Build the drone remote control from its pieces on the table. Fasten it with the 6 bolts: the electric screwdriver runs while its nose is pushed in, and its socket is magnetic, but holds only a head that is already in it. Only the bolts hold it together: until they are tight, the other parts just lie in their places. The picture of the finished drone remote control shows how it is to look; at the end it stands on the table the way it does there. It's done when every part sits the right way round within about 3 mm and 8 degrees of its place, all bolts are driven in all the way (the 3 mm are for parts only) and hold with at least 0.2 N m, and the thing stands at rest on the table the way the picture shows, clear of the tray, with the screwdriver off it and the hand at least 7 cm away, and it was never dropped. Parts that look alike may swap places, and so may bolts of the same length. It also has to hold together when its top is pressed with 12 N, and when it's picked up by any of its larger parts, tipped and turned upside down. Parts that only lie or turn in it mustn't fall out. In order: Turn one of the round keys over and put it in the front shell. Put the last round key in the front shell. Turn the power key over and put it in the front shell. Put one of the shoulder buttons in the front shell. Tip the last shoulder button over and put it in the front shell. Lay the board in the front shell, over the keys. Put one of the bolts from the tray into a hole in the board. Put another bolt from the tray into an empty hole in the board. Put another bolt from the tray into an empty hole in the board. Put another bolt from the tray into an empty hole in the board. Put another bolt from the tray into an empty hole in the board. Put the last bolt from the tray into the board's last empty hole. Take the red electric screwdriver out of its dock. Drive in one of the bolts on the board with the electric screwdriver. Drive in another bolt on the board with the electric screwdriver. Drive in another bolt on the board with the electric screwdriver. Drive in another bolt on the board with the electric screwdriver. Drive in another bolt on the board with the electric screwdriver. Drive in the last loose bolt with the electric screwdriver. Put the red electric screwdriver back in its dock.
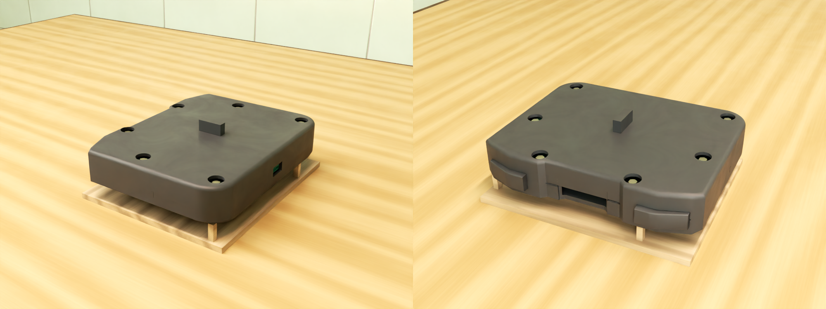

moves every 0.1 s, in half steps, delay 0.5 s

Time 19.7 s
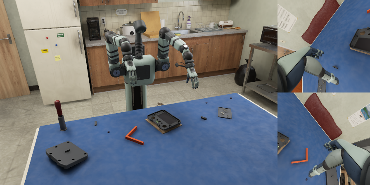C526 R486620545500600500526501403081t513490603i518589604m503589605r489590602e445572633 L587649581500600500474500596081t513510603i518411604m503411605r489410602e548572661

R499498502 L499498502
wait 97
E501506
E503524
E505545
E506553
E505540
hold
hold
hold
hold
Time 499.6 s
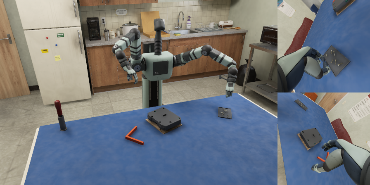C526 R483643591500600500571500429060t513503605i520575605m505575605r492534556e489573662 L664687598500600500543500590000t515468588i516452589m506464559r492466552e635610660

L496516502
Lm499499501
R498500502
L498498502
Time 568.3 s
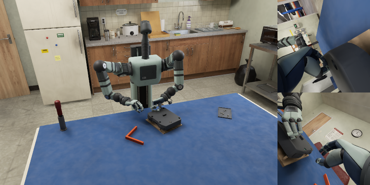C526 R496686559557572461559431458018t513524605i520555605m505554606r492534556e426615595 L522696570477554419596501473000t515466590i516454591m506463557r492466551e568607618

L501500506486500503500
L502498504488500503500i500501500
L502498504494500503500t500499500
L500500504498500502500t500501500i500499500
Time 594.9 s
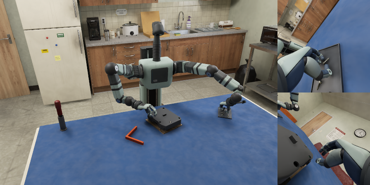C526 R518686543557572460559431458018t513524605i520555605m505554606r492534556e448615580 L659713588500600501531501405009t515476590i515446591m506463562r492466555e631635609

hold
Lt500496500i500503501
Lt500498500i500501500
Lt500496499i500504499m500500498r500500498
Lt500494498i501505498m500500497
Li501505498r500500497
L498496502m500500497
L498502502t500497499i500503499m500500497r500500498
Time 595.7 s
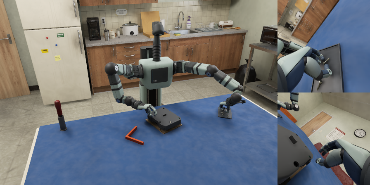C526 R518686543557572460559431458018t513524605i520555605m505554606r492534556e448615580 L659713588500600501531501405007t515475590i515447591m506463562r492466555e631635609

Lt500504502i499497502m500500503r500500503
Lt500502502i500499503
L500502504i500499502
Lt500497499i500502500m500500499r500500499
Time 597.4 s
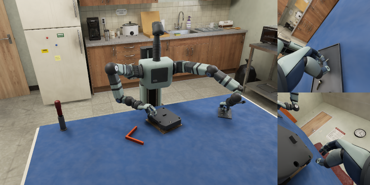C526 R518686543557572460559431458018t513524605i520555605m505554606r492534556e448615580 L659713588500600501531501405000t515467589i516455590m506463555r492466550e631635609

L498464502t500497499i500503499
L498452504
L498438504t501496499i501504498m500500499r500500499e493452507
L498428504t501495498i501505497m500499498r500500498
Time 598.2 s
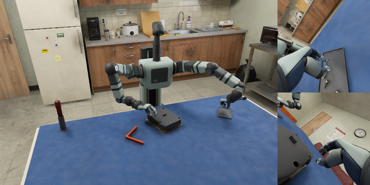C526 R518686543557572460559431458018t513524605i520555605m505554606r492534556e448615580 L659704588500600501531501405000t515467589i516455591m505463556r492465550e631630610

L498486502
Li501506497
hold
hold
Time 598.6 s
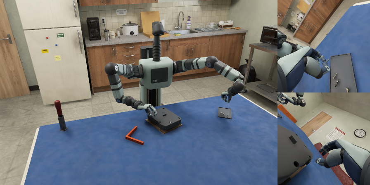C526 R518686543557572460559431458018t513524605i520555605m505554606r492534556e448615580 L659690588500600501531501405000t515466590i516455591m505462554r492464548e630619613

hold
hold
hold
Li501505497
Lt500496499i501504498
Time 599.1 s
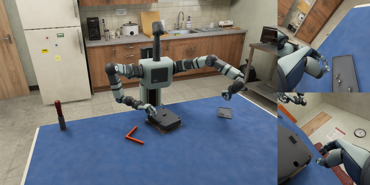C526 R518686543557572460559431458018t513524605i520555605m505554606r492534556e448615580 L659688588500600501531501405000t515466590i516455591m505462553r492464547e630616614

Lt500497499i501503498
Lt500498499m500500501r500501501
Li500502498
Lm500501502r500501502
Lt500499499i500502499m500501502
Lm500501502r500501502
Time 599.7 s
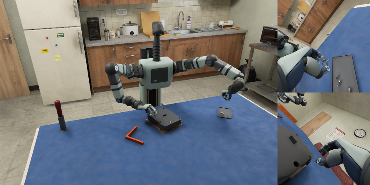C526 R518686543557572460559431458018t513524605i520555605m505554606r492534556e448615580 L659688588500600501531501405000t515466590i516455591m505462553r492464547e630616614

Lt500499500m500500502
hold
Lr500500501
Lm500500501
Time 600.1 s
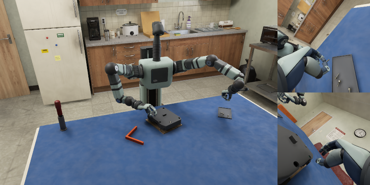C526 R518686543557572460559431458018t513524605i520555605m505554606r492534556e448615580 L659688588500600501531501405000t515466590i516455591m505463554r492465548e630616614

hold
Lr500500501
Lm500500501
hold
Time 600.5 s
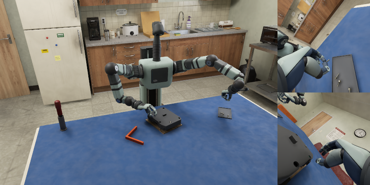C526 R518686543557572460559431458018t513524605i520555605m505554606r492534556e448615580 L659688588500600501531501405000t515467590i516455591m505463556r492466550e630616614

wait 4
R500498502
R510496501500504500500 L486498497498500504500
R522494498500510500500 L471494489495498508500
R539492496500516500500 L452490481495494514500
R551490497500518500500 L436488474492492519500
R553492497500518500500 L423488468490492523500
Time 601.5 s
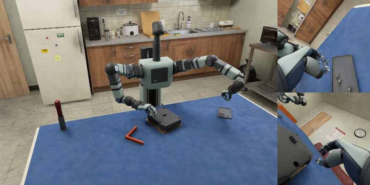C526 R518686543557572460559431458018t513524605i520555605m505554606r492534556e448615580 L659688588500600501531501405000t515467590i516455591m505463558r492465551e630616614

R547498497500514500500 L413488465489492527500
R530506499498508500500 L411488465489490527500
R516512500 L409488465489490525500
R506508501 L409488463488492525500
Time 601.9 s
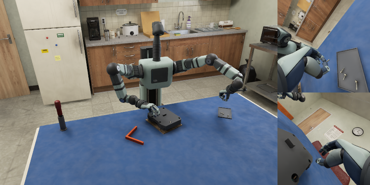C526 R524685542553572456555431453018t513524605i520555605m505554606r492534556e452615579 L650686585492600498534501406000t515467590i516455591m505463558r492465551e630615615

L411488463488492525500
L411490465488490525500
L411490467488490525500
L409492467488492523500
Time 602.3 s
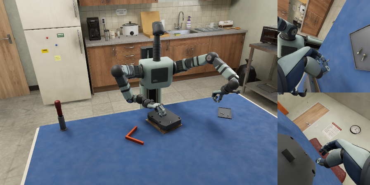C526 R533686541549572451551431449018t513524605i520555605m505554606r492534556e459617574 L631684576473596489540500408000t515467590i516455591m505463558r492465551e631612618

L409494465488492523500
L407496463486492523500
L409498465486492521500
L409496465488492519500
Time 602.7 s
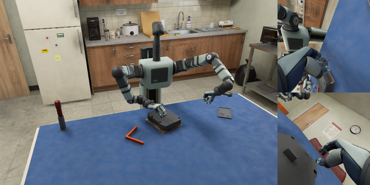C526 R534686541549572451551431449018t513524605i520555605m505554606r492534556e460619573 L611681567458588478546500411000t515467590i516455591m505463558r492465551e632613618

L411498465488492519500
L413506463488494515500
L411516463491494513500
L423522470493496509500
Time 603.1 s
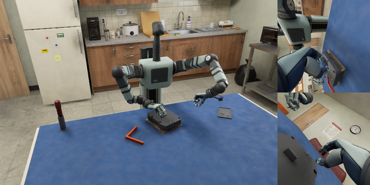C526 R534686541549572451551431449018t513524605i520555605m505554606r492534556e460619573 L590680558445577467551500414000t515467590i516455591m505463558r492465551e630615615

L442524478
L463524486498498502500
L480522494
L494514501
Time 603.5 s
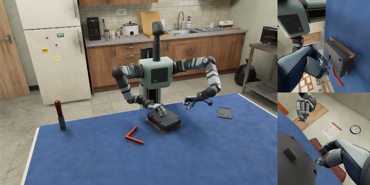C526 R534686541549572451551431449018t513524605i520555605m505554606r492534556e460619573 L570681549438567458556499417000t515467590i516455591m505463558r492465551e624618609

hold
hold
hold
hold
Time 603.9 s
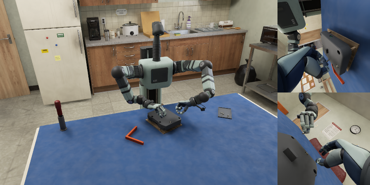C526 R534686540549572451551431449018t513524605i520555605m505554606r492534556e460619573 L559686544437564456557500418000t515467590i516455591m505463558r492465551e617623603

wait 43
L500502504
L503510506e510514501
L507520511
L511522513502502502500
L509520511
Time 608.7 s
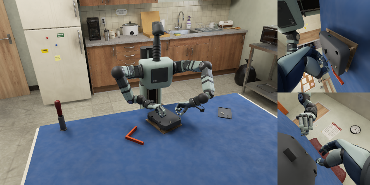C526 R534686541549572451551431449018t513524605i520555605m505554606r492534556e460619573 L558687544437564456557499418000t515467590i516455591m505463558r492465551e616624602

R500500502 L507518509
L503514506
L502510504
L500508502
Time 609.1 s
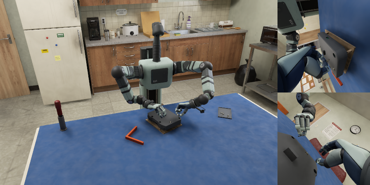C526 R534686541549572451551431449018t513524605i520555605m505554606r492534556e460619574 L559690546437563456557500418000t515467590i516455591m505463558r492465551e618625603

L500504502
hold
hold
hold
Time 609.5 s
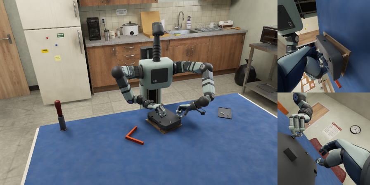C526 R534687541549572451551431449018t513524605i520555605m505554606r492534556e460619574 L561694547436563457556501417000t515467590i516455591m505463558r492465551e618628602

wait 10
L502500502
L502502502
L500502502
L500502502
L500502502
L500502502498498502500
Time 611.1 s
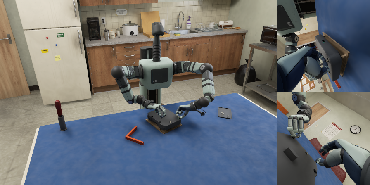C526 R534687541549572451551431449018t513524605i520555605m505554606r492534556e460619574 L561695547436563457556501417000t515467590i516455591m505463558r492465551e618628602

L502500502496498504500
L502500504493500507500
L502500504491500511500
L504500504491500513500
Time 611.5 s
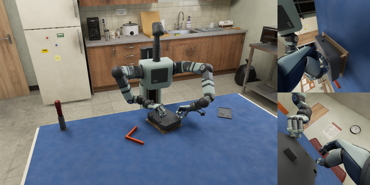C526 R534687541549572451551431449018t513524605i520555605m505554606r492534556e460619574 L561696547436563457556501417000t515467590i516455591m505463558r492465551e618629602

L504498504491500513500
L502500504491500513500
L502500504491500513500
L502498504491500513500
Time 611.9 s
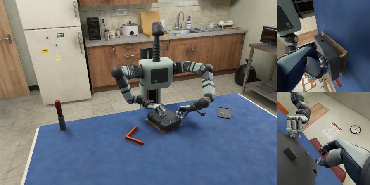C526 R533687541549572451551431449018t513524605i520555605m505554606r492534556e460619574 L561696547434560454557500418000t515467590i516455591m505463558r492465551e619630602

L502498504491500513500
L502500504491500511500
L502500504493500511500
L502498504493500509500i500501500
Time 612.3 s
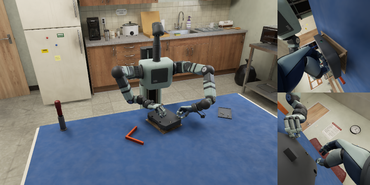C526 R534687541549572451551431449018t513524605i520555605m505554606r492534556e460619574 L561696547429550451557500418000t515467590i516455591m505463558r492465551e622633603

Lt500499500i500501500
Lt500501500i500499500
hold
Lt500502500i500498500
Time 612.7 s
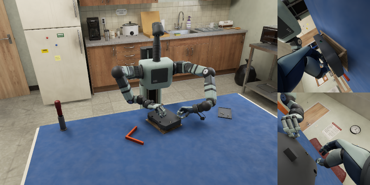C526 R534687541549572451551431449018t513524605i520555605m505554606r492534556e460619574 L562696547425540447557500418000t515467590i516455591m505463558r492465551e624638604

Lt500504500i499496500m500500501r500500501
Lt500505500i499494500m500500502r500501503
hold
Lm500500502r500500503
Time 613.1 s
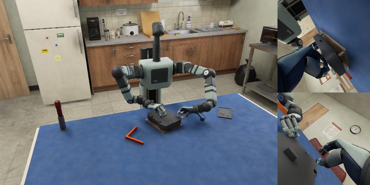C526 R534687541549572451551431449018t513524605i520555605m505554606r492534556e460619574 L562696547423535446557500418000t515467590i516455592m505463558r492465551e625640604

Lm500500502
L500494502r500500501
L498484502m500500502
L498472502505500494500t500501500i500499500
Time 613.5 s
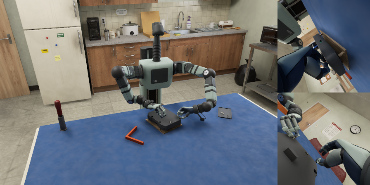C526 R534687541549572451551431449018t513524605i520555605m505554606r492534556e460619574 L562696547423535446557500418000t515470590i515451591m505463559r492466552e625640604

L498462502512500485500
L498454502516502477500t500503500i500498500
L498448502519500474500
L498450502519500474500i500498500
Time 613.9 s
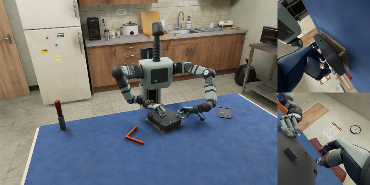C526 R534687541549572451551431449018t513524605i520555605m505554606r492534556e460619574 L562695547423535446557500418005t515473590i515448591m506463561r492466555e625639604

L498460502514500477500
L500474502510500485500
L500488502
hold
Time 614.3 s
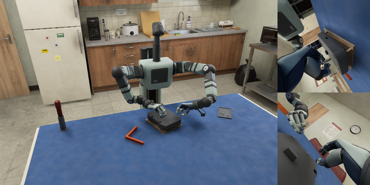C526 R534687541549572451551431449018t513524605i520555605m505554606r492534556e460619574 L562688547427546450557500418006t515474590i515447591m506463562r492466555e624630605

L502498502
hold
hold
hold
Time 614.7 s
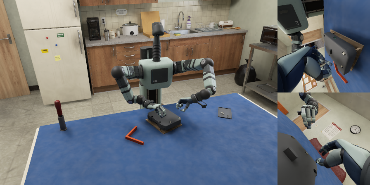C526 R533687541549572451551431449018t513524605i520555605m505554606r492534556e460619574 L561680547436563456557500418009t515476590i515445591m506463562r492466555e620619606

hold
hold
hold
hold
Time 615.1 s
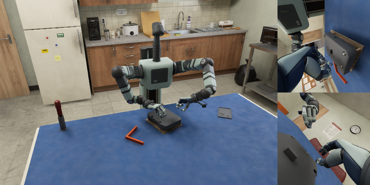C526 R534687541549572451551431449018t513524605i520555605m505554606r492534556e460619574 L562680547436563456557500418009t515476590i515445591m506463562r492466555e620619606

hold
hold
hold
hold
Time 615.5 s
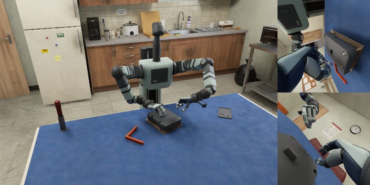C526 R534687541549572451551431449018t513524605i520555605m505554606r492534556e460619574 L562680547436563456557500418009t515476590i515445591m506463562r492466555e620619606

hold
hold
hold
hold
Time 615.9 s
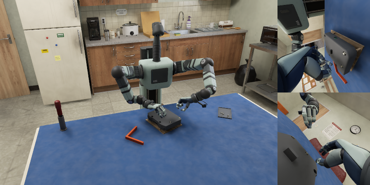C526 R534687541549572451551431449018t513524605i520555605m505554606r492534556e460619574 L562680547436563456557500418009t515476590i515445591m506463562r492466555e620619606

hold
hold
hold
hold
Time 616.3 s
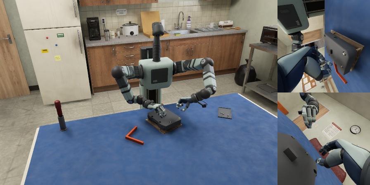C526 R534687541549572451551431449018t513524605i520555605m505554606r492534556e460619574 L562680547436563456557500418009t515476590i515445591m506463562r492466555e620619606

hold
hold
hold
hold
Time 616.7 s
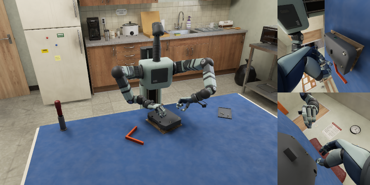C526 R534687541549572451551431449018t513524605i520555605m505554606r492534556e460619574 L562680547436563456557500418009t515476590i515445591m506463562r492466555e620619606

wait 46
L502500504500496498500
L509500507502486496500t500497499i500503499m500500499
L515498508504476496500t500495498i500505498m500500497r500500498
L521498510505468494500t501493498i501506498
L525500511507464495500i501505498m500500497r500500497
L525500511507464495500m500500497e513462529
L523500510507466495500t499504502i499497502m500500502r500500502
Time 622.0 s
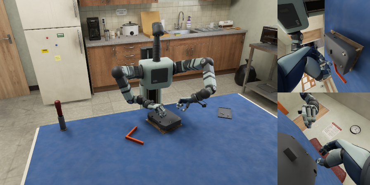C526 R534687540549572451551431449018t513524605i520555605m505554606r492534556e460619574 L562680547438564455559500419009t515476590i515445591m506463562r492466555e620619606

L523500510509466495500t499505502m500500502
L525500511509464495500
L525498511509464495500m500500502
L525498511508464497500i500499500
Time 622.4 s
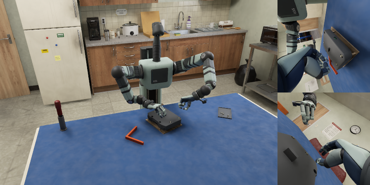C526 R533687541549572451551431449018t513524605i520555605m505554606r492534556e460619574 L567681548453568444577501436000t515469588i516451589m506463559r492466553e621609612

L525500509508464497500
L525502507508464499500
L525502509508464499500
L523500508508466499500
